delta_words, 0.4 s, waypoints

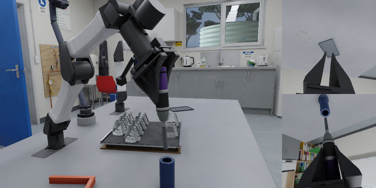R 40 97 508, 50 79 -37, 60 0 80, 33. L 111 157 1403, 23 97 -8, 34 0 94, 15. Camera 344, 0 16 99, 100 3 0

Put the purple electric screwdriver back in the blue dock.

R right 4 down 10 near 3 tipaway 1 tipleft 1 close 10 L tipaway 0
